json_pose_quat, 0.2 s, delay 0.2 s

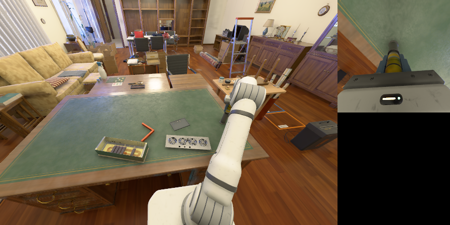R 615 -402 136, 1 1 -100, 47 88 1, 32. Base. Camera 7 140 709, 74 -9 -66, -12 -99 0
{"arm": {"position": [0.615, -0.402, 0.136], "rotation": [0.005, 0.242, 0.970, 0.006], "gripper": 0.032}, "base": [0.000, 0.000, 0.000]}

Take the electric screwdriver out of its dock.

{"arm": {"position": [0.614, -0.404, 0.157], "rotation": [0.004, 0.241, 0.971, 0.002], "gripper": 0.000}}
